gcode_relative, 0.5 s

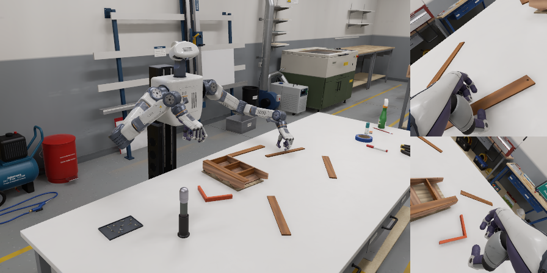R 501 -340 257, 0 0 -100, 94 34 0, 21, tips 17 22 106, 17 72 107, 6 44 74, -10 41 66, -21 40 59. L 534 422 23, -2 -18 -98, -96 29 -3, 23, tips 17 -20 107, 16 -73 107, 6 -43 74, -10 -40 66, -22 -39 59. Base. Camera 1551 -1438 815, -63 70 -33, 74 67 3

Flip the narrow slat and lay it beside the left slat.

T2 G91 G1 X-0.2 Y-0.2 Z-9.4 A0.0 B0.0 C0.0 S23.4
